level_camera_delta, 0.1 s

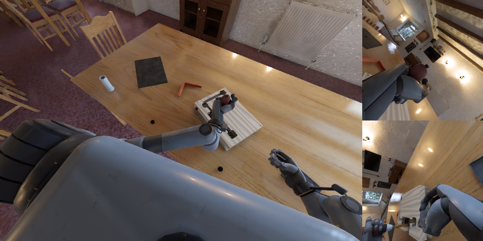R 378 526 123, -75 -1 66, 55 56 62, 0, tips 18 39 107, 24 50 109, 6 43 72, -13 41 64. L 236 433 331, 90 -4 43, 43 5 -90, 0, tips 38 -59 104, 24 -37 70, 6 -36 69, -12 -33 63. Base. Head 21 62. Camera 647, 0 88 47, 100 0 0

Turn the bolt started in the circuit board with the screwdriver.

R500500500t500500500i500500500m500500499r500500500 L500499500500500499500t499497498i499493487m502489492r502489489 B500500500
